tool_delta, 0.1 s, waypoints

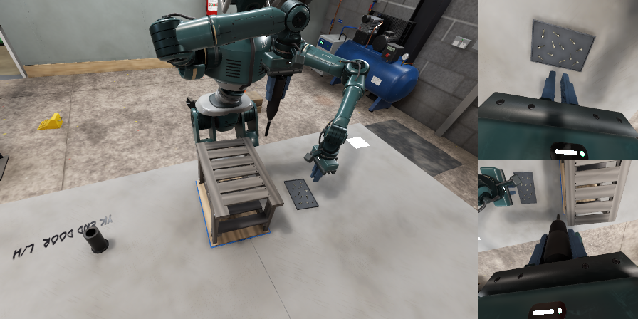R 144 324 637, 0 100 0, -91 0 -42, 37. L 366 635 601, 1 100 0, -23 0 97, 12. Base. Camera 735, 7 69 72, 99 -10 0

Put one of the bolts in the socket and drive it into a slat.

R500501499500500500464 L517516519500500551500 B500500500
